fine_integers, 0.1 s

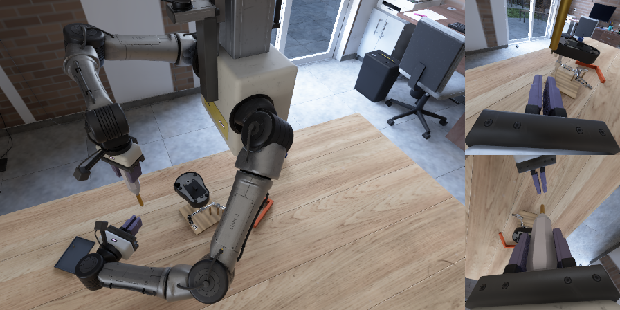R 387 127 1119, -1 -1 -100, 64 -77 0, 34. L 420 149 913, -74 -66 -10, -66 75 0, 7. Base. Camera 337 664 1701, -29 -61 -73, -91 41 2
38676,12711,111925,29488,10712,-120,3382,42001,14851,91309,5989,-15881,5504,687,0,0,0

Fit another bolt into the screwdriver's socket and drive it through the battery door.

34182,13881,112625,30583,7040,-127,12,42120,16763,92090,5215,-18522,3714,843,-14,-1,0
